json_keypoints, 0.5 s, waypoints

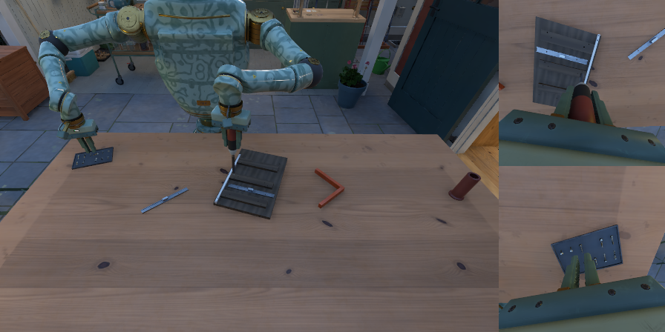R 373 -432 58, 0 0 -100, 27 -96 0, 11. L 491 147 190, 0 0 -100, -27 -96 0, 32. Base. Camera 1119 200 690, -72 0 -69, -1 100 1
{"right": {"points": [373.0, -431.6, 178.0, 369.1, -417.0, 58.0, 377.3, -446.4, 58.0]}, "left": {"points": [490.8, 147.1, 309.7, 483.6, 122.0, 189.7, 497.4, 171.7, 189.6]}, "base": [0.0, 0.0, 0.000]}

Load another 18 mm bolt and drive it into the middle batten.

{"right": {"points": [372.9, -431.7, 178.0, 369.0, -417.0, 58.0, 377.3, -446.4, 58.0]}, "left": {"points": [492.7, 146.0, 296.6, 486.8, 125.6, 176.7, 498.0, 165.7, 176.5]}}
